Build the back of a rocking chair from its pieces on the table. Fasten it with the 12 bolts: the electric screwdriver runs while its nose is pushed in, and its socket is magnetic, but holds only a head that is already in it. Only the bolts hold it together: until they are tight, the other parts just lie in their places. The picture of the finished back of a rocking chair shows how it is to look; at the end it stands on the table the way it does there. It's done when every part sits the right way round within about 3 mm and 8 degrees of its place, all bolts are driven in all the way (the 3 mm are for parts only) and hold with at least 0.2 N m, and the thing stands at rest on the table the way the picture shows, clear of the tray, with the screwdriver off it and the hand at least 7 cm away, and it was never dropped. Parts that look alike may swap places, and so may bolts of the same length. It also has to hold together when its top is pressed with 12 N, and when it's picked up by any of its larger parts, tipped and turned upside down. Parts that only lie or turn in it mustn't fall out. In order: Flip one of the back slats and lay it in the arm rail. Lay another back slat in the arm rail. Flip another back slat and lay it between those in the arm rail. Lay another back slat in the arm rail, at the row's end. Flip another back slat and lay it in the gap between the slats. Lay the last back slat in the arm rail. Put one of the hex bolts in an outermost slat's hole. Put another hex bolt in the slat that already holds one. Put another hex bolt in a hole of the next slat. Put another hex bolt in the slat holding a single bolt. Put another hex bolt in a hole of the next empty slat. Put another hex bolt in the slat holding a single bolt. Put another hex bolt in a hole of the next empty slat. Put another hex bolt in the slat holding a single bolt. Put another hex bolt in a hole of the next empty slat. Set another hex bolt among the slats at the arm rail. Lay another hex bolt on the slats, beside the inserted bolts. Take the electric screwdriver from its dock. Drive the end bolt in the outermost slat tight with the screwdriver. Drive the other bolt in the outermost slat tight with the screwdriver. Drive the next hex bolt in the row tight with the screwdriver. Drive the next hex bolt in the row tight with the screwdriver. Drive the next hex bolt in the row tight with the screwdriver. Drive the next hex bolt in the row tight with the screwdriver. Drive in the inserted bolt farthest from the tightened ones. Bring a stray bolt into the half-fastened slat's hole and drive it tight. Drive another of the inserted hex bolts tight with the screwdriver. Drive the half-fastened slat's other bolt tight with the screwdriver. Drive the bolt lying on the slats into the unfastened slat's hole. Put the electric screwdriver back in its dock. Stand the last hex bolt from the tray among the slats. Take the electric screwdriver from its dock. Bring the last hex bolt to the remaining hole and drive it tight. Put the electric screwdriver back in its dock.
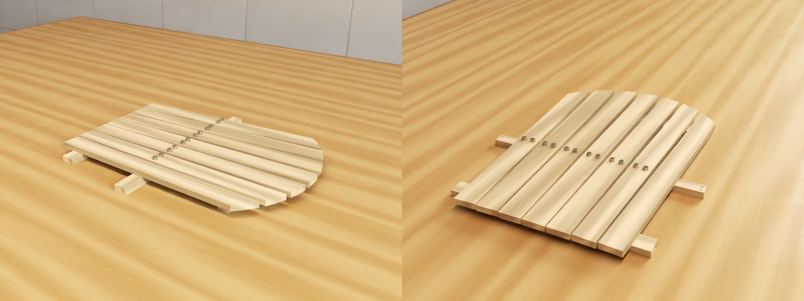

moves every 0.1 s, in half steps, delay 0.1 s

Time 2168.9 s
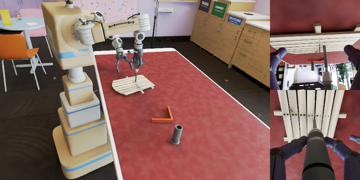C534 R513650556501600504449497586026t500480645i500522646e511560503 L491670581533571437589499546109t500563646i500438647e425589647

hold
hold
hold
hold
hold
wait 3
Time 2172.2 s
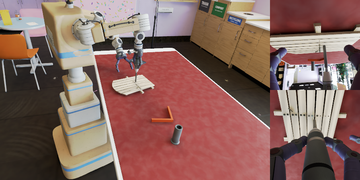C534 R513650556501600504449497586026t500480645i500522646e511560503 L491670581533571437589499546109t500563646i500438647e425589647

hold
hold
hold
hold
hold
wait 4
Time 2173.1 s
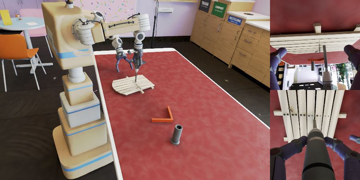C534 R513650556501600504449497586026t500480645i500522646e511560503 L491670581533571437589499546109t500563646i500438647e425589647

hold
hold
hold
hold
hold
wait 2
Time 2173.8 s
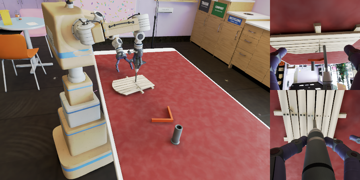C534 R513650556501600504449497586026t500480645i500522646e511560503 L491670581533571437589499546109t500563646i500438647e425589647

R497498497
R497500497
R496502499
Rt500525489
hold
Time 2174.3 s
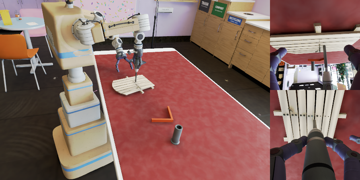C534 R513650556501600504449497586025t500480645i500522646e511560503 L491670581533571437589499546109t500563646i500438647e425589647

R499502498
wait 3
R497502497
hold
hold
R498502500
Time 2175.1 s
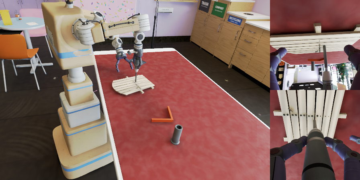C534 R513650556501600504449497586025t500480645i500522646e511560503 L491670581533571437589499546109t500563646i500438647e425589647

hold
hold
R497502497
hold
hold
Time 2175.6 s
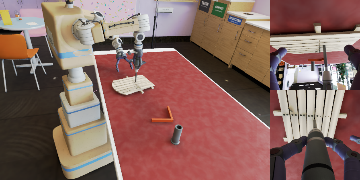C534 R513651556501600504449497586026t500480645i500522646e511560503 L491670581533571437589499546109t500563646i500438647e425589647

Re507554498
Le502502499
Re501522502
Le502506500
hold
